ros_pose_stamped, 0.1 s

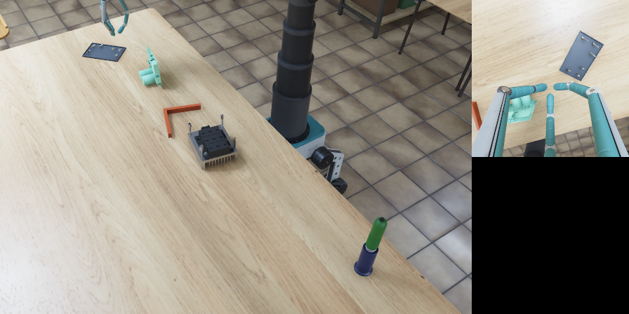R 595 -335 158, -1 -1 -100, -76 -65 1, 16, tips 0 -14 199, 12 7 200, -12 7 200. Base. Camera 1100 1227 1141, -39 -58 -72, -84 54 1
pose: {position: {x: 0.5951, y: -0.3349, z: 0.1576}, orientation: {x: 0.909, y: -0.416, z: -0.001, w: 0.004}}
gripper: {position: 0.0156}
thumb: {thumb_x: 0.0000, thumb_y: -0.0141, thumb_z: 0.1994}
index: {index_x: 0.0124, index_y: 0.0070, index_z: 0.1995}
middle: {middle_x: -0.0123, middle_y: 0.0069, middle_z: 0.1998}
base: {forward: 0.0000, left: 0.0000, turn_left: 0.000}

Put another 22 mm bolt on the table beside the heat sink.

pose: {position: {x: 0.5947, y: -0.3351, z: 0.1578}, orientation: {x: 0.909, y: -0.417, z: -0.001, w: 0.004}}
gripper: {position: 0.0163}
thumb: {thumb_x: 0.0000, thumb_y: -0.0148, thumb_z: 0.1998}
index: {index_x: 0.0127, index_y: 0.0073, index_z: 0.2000}
middle: {middle_x: -0.0126, middle_y: 0.0072, middle_z: 0.1999}
base: {forward: 0.0010, left: -0.0441, turn_left: 0.000}
